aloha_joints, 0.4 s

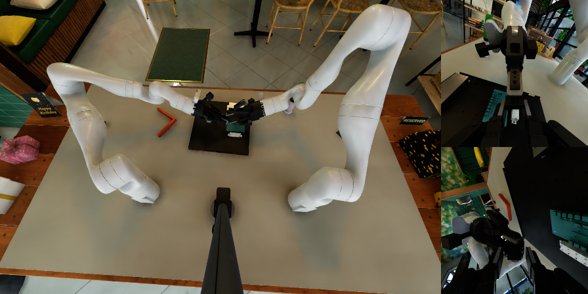R joints -7 54 -13 117 -77 61 57, 405 -26 119, -14 93 -35, -30 -38 -88, 37. L joints -38 85 -69 117 11 17 70, 401 20 108, -13 -92 -36, -94 -1 34, 26. Camera -98 3 805, 45 2 -89, 5 -100 0
[-0.663, 1.490, -1.210, 2.044, 0.195, 0.304, 1.214, 0.30, -0.119, 0.951, -0.227, 2.045, -1.337, 1.059, 0.999, 0.44]

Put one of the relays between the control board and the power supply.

[-0.663, 1.491, -1.210, 2.044, 0.196, 0.304, 1.214, 0.01, -0.118, 0.951, -0.228, 2.046, -1.339, 1.058, 1.001, 0.00]
